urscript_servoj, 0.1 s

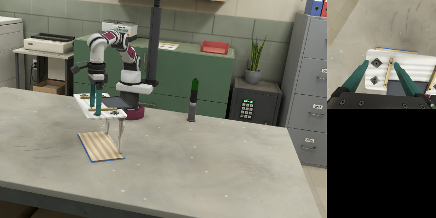R joints -1 55 36 -34 107 -159, 544 12 215, -1 0 -100, -81 -59 1, 76. Camera 1778 473 669, -94 -15 -32, -19 98 9
servoj([-0.0223, 0.9683, 0.6307, -0.5959, 1.8757, -2.7770])
rq_move(12)

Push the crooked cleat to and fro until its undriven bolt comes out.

servoj([-0.0236, 0.9803, 0.5750, -0.6263, 1.9380, -2.6676])
